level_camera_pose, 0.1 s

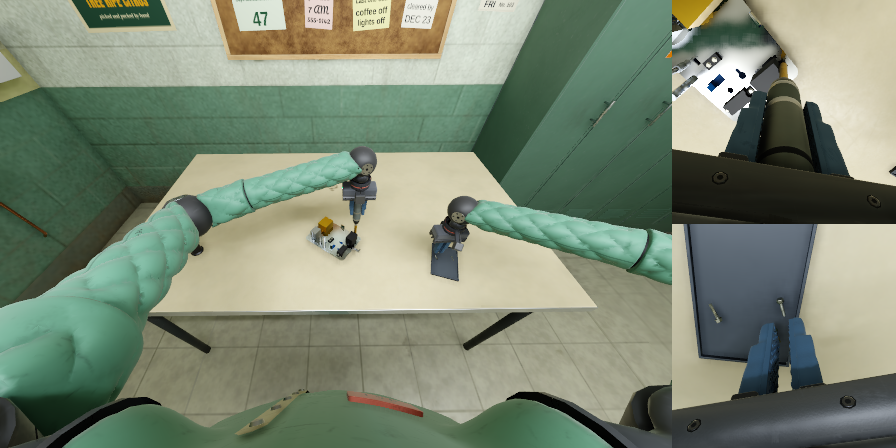R 385 688 494, -1 100 1, -100 -1 -5, 11. L 75 575 585, 0 100 2, 100 0 2, 30. Base. Head -1 47. Camera 733, 0 74 67, 100 0 0
R596672374499600501400499495011 L519644396500600502600500502030 B500500500 E500500

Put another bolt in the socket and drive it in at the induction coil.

L519645396500600502600500501000
